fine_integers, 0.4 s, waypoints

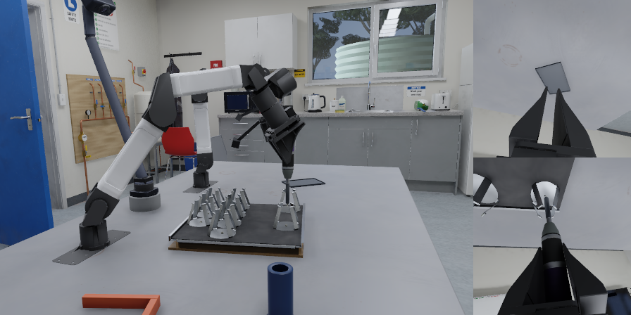R 464 11 175, 48 25 -84, -47 88 0, 33. L 308 412 183, 27 -1 -96, -6 100 -3, 15. Camera 672 -941 344, -34 93 -16, 94 34 -3
46376,1062,17481,-6244,25018,1799,3279,30783,41155,18286,-974,28679,-262,1549

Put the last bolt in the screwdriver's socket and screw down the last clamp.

46406,1086,17496,-6238,24997,1809,2279,29884,41462,18550,-75,29025,2,1549
